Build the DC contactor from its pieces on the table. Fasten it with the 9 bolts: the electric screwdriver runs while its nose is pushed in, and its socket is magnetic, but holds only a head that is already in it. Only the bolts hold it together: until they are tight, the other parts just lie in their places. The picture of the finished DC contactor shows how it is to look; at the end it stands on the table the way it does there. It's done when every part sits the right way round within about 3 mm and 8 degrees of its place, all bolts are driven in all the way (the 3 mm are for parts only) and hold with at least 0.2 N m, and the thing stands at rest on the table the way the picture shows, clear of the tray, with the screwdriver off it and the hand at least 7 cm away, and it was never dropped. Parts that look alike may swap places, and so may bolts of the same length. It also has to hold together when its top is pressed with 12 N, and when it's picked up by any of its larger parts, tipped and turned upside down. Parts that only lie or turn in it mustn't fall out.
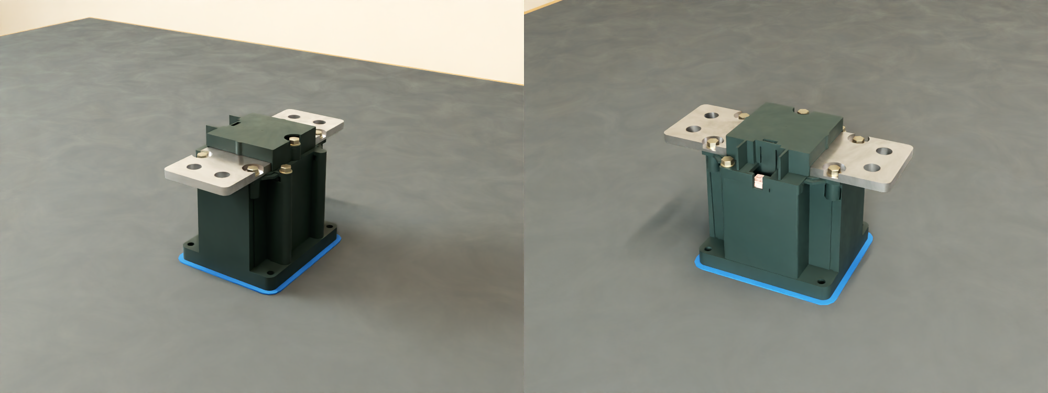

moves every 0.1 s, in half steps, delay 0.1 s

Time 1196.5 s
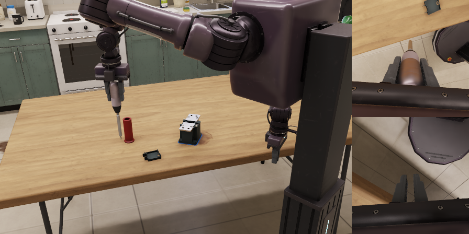C527 R593699541500600500448500414011e640585588 L443624531500600501599500488034e457531461

hold
hold
hold
hold
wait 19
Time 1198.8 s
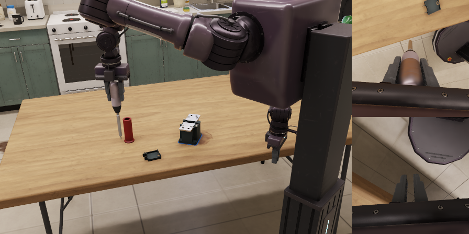C527 R593699541500600500448500414011e640585588 L443624531500600501599500488034e457531461

hold
hold
hold
hold
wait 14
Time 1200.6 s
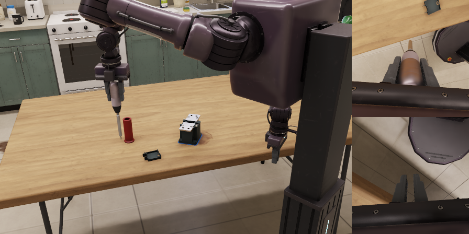C527 R593700541500600500448500414011e640585588 L443624531500600501599500488034e457531461

hold
hold
hold
hold
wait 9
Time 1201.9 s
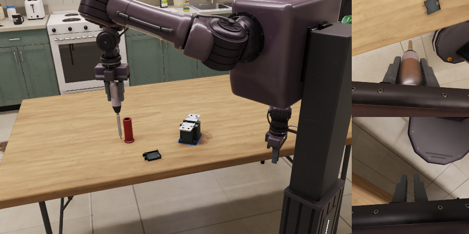C527 R593699541500600500448500414011e640585588 L443624531500600501599500488034e457531461

hold
R502498499500498500500
R502498499500490500500
R503498498500480500500
R504498492500462500500
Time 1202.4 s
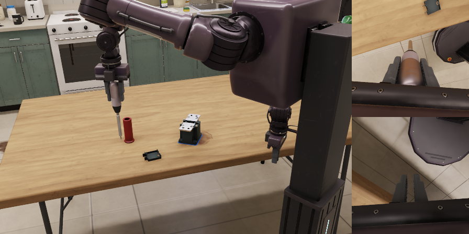C527 R594699541500600500453500412011e640584588 L443624531500600501599500488034e457531461

R505496489500444500500
R505494489500430500500
R505494489501422502500e485496510
R508494487501418502500
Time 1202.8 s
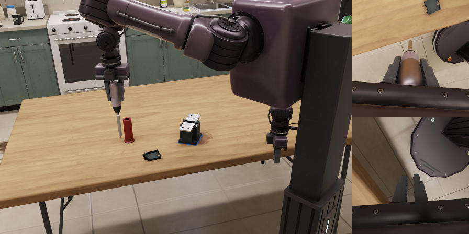C527 R594698539500600500497500400011e639584589 L443624531500600501599500488034e457531461

R505496487500418500500
R505498487500420500500
R506500488500418500500
R508502490500418500500
